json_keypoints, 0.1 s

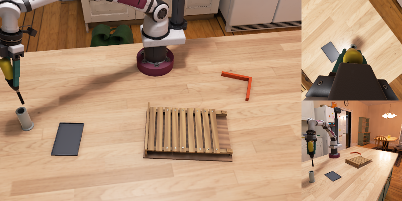R 302 -523 252, 21 -23 -95, -73 -68 0, 34. Camera 1131 -171 995, -67 9 -74, 13 99 0
{"arm": {"points": [276.0, -495.9, 365.8, 321.4, -504.7, 251.8, 282.0, -541.7, 251.8]}}

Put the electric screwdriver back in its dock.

{"arm": {"points": [272.5, -511.2, 342.4, 314.3, -524.6, 228.6, 282.6, -555.0, 229.0]}}
